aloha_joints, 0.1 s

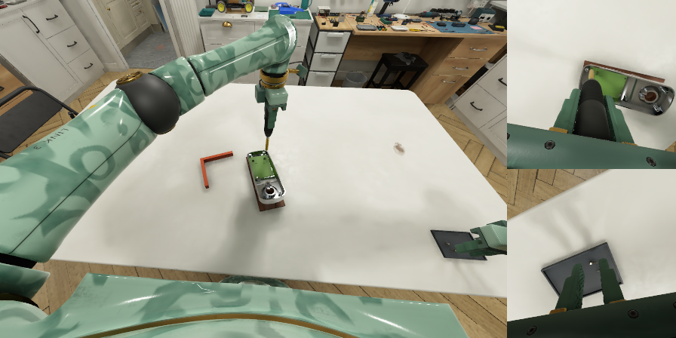R joints 25 105 -61 105 109 -51 25, 279 -572 805, -1 0 -100, 17 98 0, 22. L joints 94 -4 -77 49 117 -118 18, 591 -15 957, 1 0 -100, -96 -29 -1, 30. Torso joints 286. Base. Camera 159 5 1310, 57 4 -82, 7 -100 0
[1.641, -0.070, -1.349, 0.852, 2.037, -2.067, 0.323, 0.28, 0.429, 1.832, -1.059, 1.825, 1.909, -0.889, 0.444, 0.20, 0.286, 0.000, 0.000, 0.000]

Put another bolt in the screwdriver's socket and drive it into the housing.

[1.633, -0.071, -1.351, 0.851, 2.027, -2.059, 0.317, 0.13, 0.429, 1.833, -1.060, 1.826, 1.909, -0.888, 0.443, 0.20, 0.286, 0.000, 0.000, 0.000]
